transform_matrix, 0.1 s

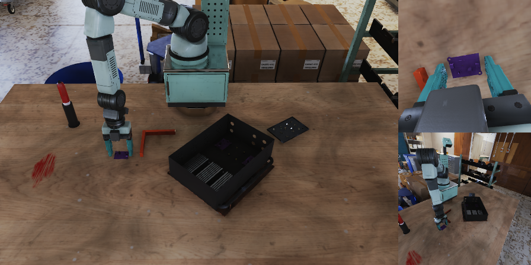R 322 -287 19, 18 1 -98, 1 -100 -1, 66. Camera 1176 1 897, -74 1 -67, 1 100 0
matrix: 0.984 0.011 0.175 0.322 0.010 -1.000 0.007 -0.287 0.175 -0.005 -0.985 0.019; gripper: 0.066

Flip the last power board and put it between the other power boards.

matrix: 0.984 0.011 0.175 0.322 0.010 -1.000 0.007 -0.288 0.175 -0.005 -0.985 0.017
